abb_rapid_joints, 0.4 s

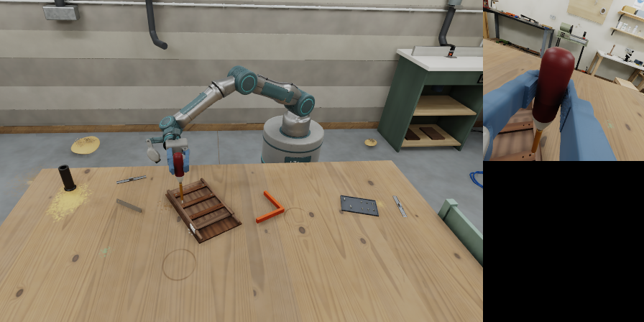R joints 63 58 61 91 68 63, 600 -609 976, 98 12 -16, 12 -99 0, 32. Torso joints 55. Base. Camera 1542 -480 1654, -82 10 -56, 10 99 3
MoveAbsJ [62.9,57.9,60.5,91.3,68.2,62.8], vmax, fine, tool0;
g_MoveTo 32.3;
Set_torso [54.6];
Set_base [0.0,0.0,0.0];

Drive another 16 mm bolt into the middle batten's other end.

MoveAbsJ [62.9,58.2,60.5,91.3,68.2,62.6], vmax, fine, tool0;
g_MoveTo 22.5;
